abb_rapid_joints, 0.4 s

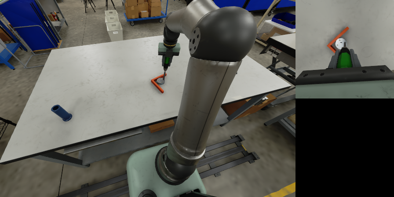R joints 22 15 10 94 -3 68 6, 526 -121 147, 6 -1 -100, -30 -95 0, 27. Torso joints 307. Base. Camera 4 131 551, 58 -15 -80, -25 -97 0
MoveAbsJ [22.2,15.5,10.1,94.2,-3.0,67.6,5.8], vmax, fine, tool0;
g_MoveTo 27.0;
Set_torso [307.3];
Set_base [0.0,0.0,0.0];

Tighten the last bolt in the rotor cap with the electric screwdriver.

MoveAbsJ [22.3,16.0,10.0,93.3,-2.9,68.2,5.5], vmax, fine, tool0;
g_MoveTo 0.0;
